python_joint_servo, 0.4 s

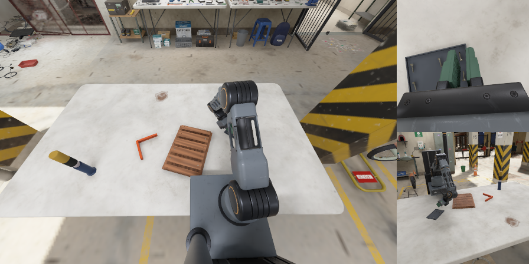R joints -6 53 92 -32 78 -20, 457 -58 64, -51 -58 -64, -73 69 -4, 13. Torso joints 478. Base. Camera 11 164 733, 55 -2 -83, -3 -100 0
arm.servo_j([-0.100, 0.932, 1.603, -0.554, 1.358, -0.353])
arm.gripper.move(0.013)
torso.move(0.478)
base.move(0.000, 0.000, 0.000)

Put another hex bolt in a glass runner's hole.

arm.servo_j([-0.057, 1.076, 1.467, -0.675, 1.425, -0.441])
